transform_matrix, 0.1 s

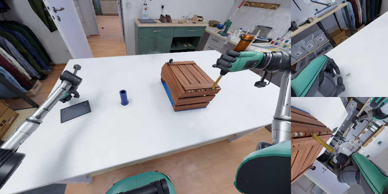R 496 -434 1049, 95 27 -13, -28 95 -14, 0, tips 34 64 102, 20 39 66, 5 37 66, -9 34 62, -22 32 59. L 650 296 781, 22 -4 -97, -18 -98 0, 1, tips 18 -35 106, 18 -59 108, 7 -44 74, -10 -40 66, -21 -39 59. Base. Head -14 37. Camera 162 -21 1244, 65 -19 -74, -23 -97 4
right matrix: -0.082 -0.285 0.955 0.496 -0.174 0.948 0.268 -0.434 -0.981 -0.144 -0.128 1.049; gripper: 0.000; thumb: 0.034 0.064 0.102; index: 0.020 0.039 0.066; middle: 0.005 0.037 0.066; ring: -0.009 0.034 0.062; little: -0.022 0.032 0.059
left matrix: 0.958 -0.183 0.221 0.650 -0.178 -0.983 -0.042 0.296 0.225 0.001 -0.974 0.781; gripper: 0.001; thumb: 0.018 -0.035 0.106; index: 0.018 -0.059 0.108; middle: 0.007 -0.044 0.074; ring: -0.010 -0.040 0.066; little: -0.021 -0.039 0.059
base: 0.000 0.000 0.000
head: -0.240 0.652

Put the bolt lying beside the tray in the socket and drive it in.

right matrix: -0.076 -0.284 0.956 0.495 -0.172 0.948 0.268 -0.432 -0.982 -0.144 -0.121 1.049; thumb: 0.034 0.065 0.102; index: 0.021 0.047 0.057; middle: 0.005 0.047 0.059; ring: -0.011 0.044 0.055; little: -0.022 0.041 0.047
left matrix: 0.958 -0.183 0.220 0.650 -0.178 -0.983 -0.042 0.296 0.224 0.001 -0.975 0.781; index: 0.018 -0.059 0.107
